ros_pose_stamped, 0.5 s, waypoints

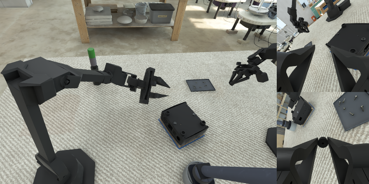R 392 -334 95, -33 70 -63, 78 -17 -60, 21. L 311 59 152, -9 -93 -36, -77 29 -56, 34. Camera -121 261 625, 67 -13 -73, -14 -99 5
right_pose: {position: {x: 0.3924, y: -0.3338, z: 0.0946}, orientation: {x: -0.762, y: -0.483, z: -0.053, w: 0.429}}
right_gripper: {position: 0.0206}
left_pose: {position: {x: 0.3106, y: 0.0589, z: 0.1524}, orientation: {x: 0.332, y: -0.754, z: 0.495, w: 0.277}}
left_gripper: {position: 0.0342}

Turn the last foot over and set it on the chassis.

right_pose: {position: {x: 0.3742, y: -0.2158, z: 0.1099}, orientation: {x: -0.759, y: -0.352, z: -0.069, w: 0.543}}
right_gripper: {position: 0.0163}
left_pose: {position: {x: 0.3372, y: 0.0408, z: 0.1450}, orientation: {x: 0.490, y: -0.622, z: 0.500, w: 0.350}}
left_gripper: {position: 0.0344}
